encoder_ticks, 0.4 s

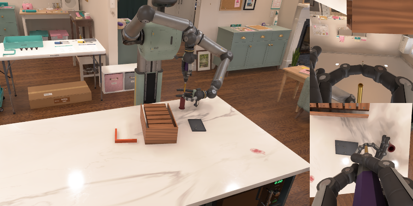R joints 126 4 -104 106 -69 28 20, 429 50 1095, 5 0 -100, -99 12 -5, 23, tips 0 -11 144, 23 -9 141, 0 30 146, -23 -9 141. L joints 44 57 -90 102 1 45 -46, 417 49 918, 1 -100 1, 100 1 1, 0, tips 0 9 129, 23 -78 145, 0 -4 131, -23 -78 145. Torso joints 757. Base. Camera 1864 -816 1729, -81 36 -46, 38 92 5
3479,2097,860,3258,1263,2369,2278,23,0,-11,144,23,-9,141,0,30,146,-23,-9,141,2548,2699,1022,3206,2057,2562,1525,0,0,9,129,23,-78,145,0,-4,131,-23,-78,145,757,0,0,2048

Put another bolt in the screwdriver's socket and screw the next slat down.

3480,2097,860,3258,1263,2372,2277,8,0,14,129,23,-9,141,0,-5,132,-23,-9,140,2549,2701,1023,3210,2056,2560,1526,1,0,2,124,23,-79,145,0,0,129,-23,-78,145,757,0,0,2048
